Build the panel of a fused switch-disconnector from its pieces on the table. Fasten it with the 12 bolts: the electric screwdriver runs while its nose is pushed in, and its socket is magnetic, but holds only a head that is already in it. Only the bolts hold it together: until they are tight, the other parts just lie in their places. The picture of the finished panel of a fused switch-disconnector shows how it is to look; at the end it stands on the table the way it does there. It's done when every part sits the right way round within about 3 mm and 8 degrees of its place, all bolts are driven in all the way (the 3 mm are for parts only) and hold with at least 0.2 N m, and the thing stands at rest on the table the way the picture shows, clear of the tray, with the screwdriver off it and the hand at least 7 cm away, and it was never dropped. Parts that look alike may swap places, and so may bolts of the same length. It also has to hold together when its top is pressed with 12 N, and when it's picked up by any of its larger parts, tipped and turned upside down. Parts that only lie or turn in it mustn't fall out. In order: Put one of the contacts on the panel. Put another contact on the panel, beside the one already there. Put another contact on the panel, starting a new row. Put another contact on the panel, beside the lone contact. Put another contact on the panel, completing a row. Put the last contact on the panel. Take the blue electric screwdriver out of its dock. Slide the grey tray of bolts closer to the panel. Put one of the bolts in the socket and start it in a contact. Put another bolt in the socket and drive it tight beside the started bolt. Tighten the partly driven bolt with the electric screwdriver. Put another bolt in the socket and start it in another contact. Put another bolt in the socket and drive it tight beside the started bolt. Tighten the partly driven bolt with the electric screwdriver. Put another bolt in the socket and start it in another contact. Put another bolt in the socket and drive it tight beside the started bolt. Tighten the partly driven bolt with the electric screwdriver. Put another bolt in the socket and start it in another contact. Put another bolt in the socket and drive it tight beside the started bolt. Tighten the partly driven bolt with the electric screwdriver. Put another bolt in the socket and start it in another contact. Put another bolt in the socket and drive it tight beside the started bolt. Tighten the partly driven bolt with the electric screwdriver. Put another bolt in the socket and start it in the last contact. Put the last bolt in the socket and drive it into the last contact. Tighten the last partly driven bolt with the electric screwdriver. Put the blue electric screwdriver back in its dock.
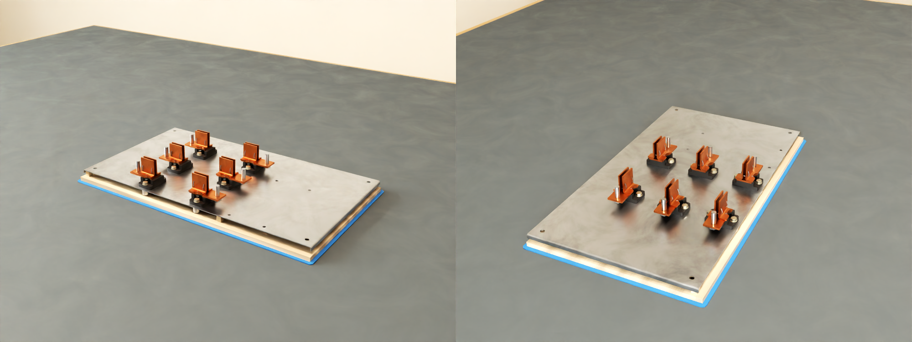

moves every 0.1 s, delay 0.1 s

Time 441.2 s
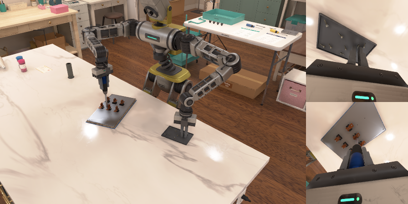C533 R431691581501600498429500430031e402635649 L542730520498600490597500474008e599639551

hold
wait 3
L500502499500499500503
L500502499500499500503
R500500499 L500502500500500500490
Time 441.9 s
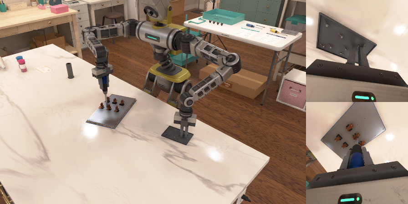C533 R431691581501600498429500430031e402635649 L542730519498600491597500475010e599639551

R501500499
L500502500
R500500501
R499501502
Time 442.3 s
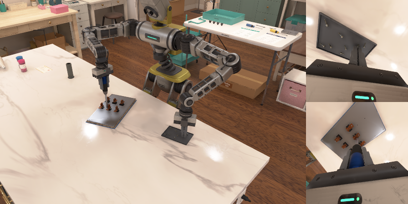C533 R431691581501600499429500430031e403635648 L542730519498600491597500475001e599639551

R498501501
R498500499
R499500498
R501500498
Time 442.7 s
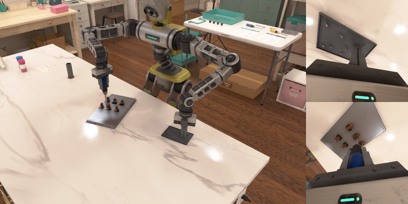C533 R430691581502600498429500430031e402635649 L542730519498600491597500475002e599639551

R503500500
R503500502
R501500502
R498500501
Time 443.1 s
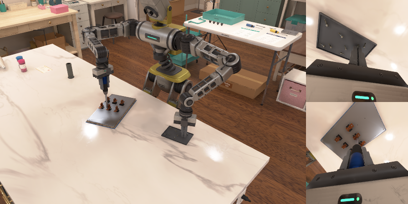C533 R431691581500600498429499430031e402635649 L542730519498600491597500475002e599639551

R499501500
hold
R501501500
hold
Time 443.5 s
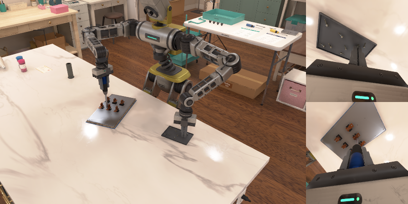C533 R431691581501600498429499430031e402635649 L542730519498600491597500475002e599639551

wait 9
R500502500
R500503500
R501504500
R501504500
R500504500
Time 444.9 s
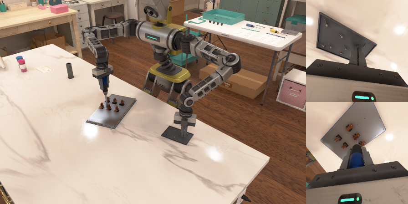C533 R431692581501600498429499430031e402636649 L542730519498600491597500475002e599639551

hold
hold
hold
hold
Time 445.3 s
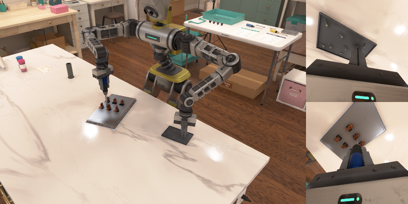C533 R431692581501600498429499430031e402636649 L542730519498600491597500475002e599639551

hold
R500504499
hold
R500503500
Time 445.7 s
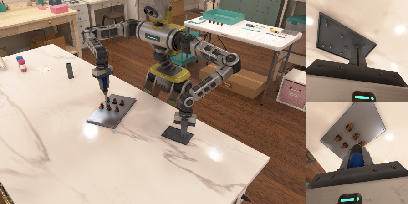C533 R431692581501600498429499430031e402636649 L542730519498600491597500475002e599639551

hold
hold
hold
hold
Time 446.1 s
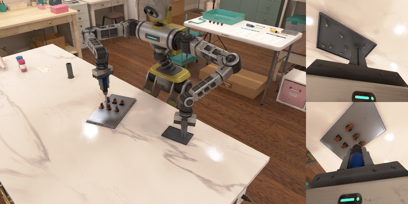C533 R431692581501600498429499430031e402636649 L542730519498600491597500475002e599639551

R500502500
R500501500
hold
R500500500
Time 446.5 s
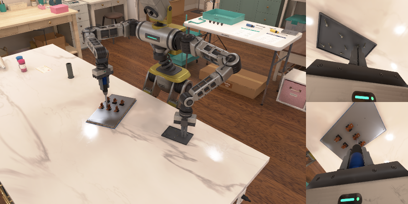C533 R431692581501600498429499430031e402636649 L542730519498600491597500475002e599639551

hold
hold
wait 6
L500501500
R500502500 L500496500
